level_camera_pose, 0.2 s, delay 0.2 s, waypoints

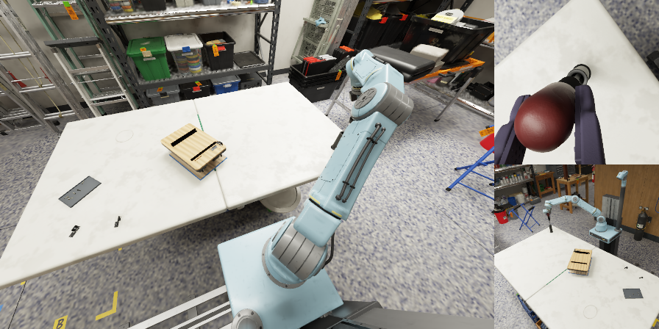R 523 424 669, 48 87 -6, -11 0 -99, 34. Base. Camera 706, 0 78 62, 100 0 0
R631606417548587494489500401034 B500500500

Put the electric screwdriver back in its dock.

R631620417549587494488500401025
